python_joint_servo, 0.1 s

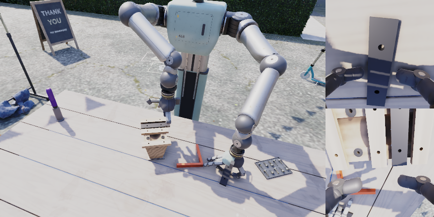R joints 104 3 -122 84 -61 17 -34, 542 -3 184, -1 -2 -100, -90 -44 1, 45, tips 0 -32 129, 23 103 129, 0 31 131, -23 101 131. L joints 78 32 -118 58 -54 10 21, 607 335 5, 1 -3 -100, 17 99 -3, 40, tips 0 30 129, 23 -101 131, 0 -28 131, -23 -106 125. Torso joints 793. Base. Camera 1225 191 807, -75 -24 -61, -32 95 3
right.servo_j([1.823, 0.049, -2.137, 1.471, -1.061, 0.304, -0.600])
right.gripper.move(0.045)
right.move_thumb(0.000, -0.032, 0.129)
right.move_index(0.023, 0.103, 0.129)
right.move_middle(0.000, 0.031, 0.131)
right.move_ring(-0.023, 0.101, 0.131)
left.servo_j([1.366, 0.567, -2.064, 1.005, -0.941, 0.176, 0.370])
left.gripper.move(0.040)
left.move_thumb(0.000, 0.030, 0.129)
left.move_index(0.023, -0.101, 0.131)
left.move_middle(0.000, -0.028, 0.131)
left.move_ring(-0.023, -0.106, 0.125)
torso.move(0.793)
base.move(0.000, 0.000, 0.000)

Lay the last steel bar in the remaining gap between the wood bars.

right.servo_j([1.823, 0.050, -2.137, 1.469, -1.061, 0.306, -0.601])
right.gripper.move(0.046)
right.move_index(0.023, 0.102, 0.129)
right.move_ring(-0.023, 0.102, 0.129)
left.servo_j([1.363, 0.538, -2.073, 0.996, -0.954, 0.150, 0.390])
left.move_index(0.023, -0.103, 0.129)
left.move_ring(-0.023, -0.100, 0.131)
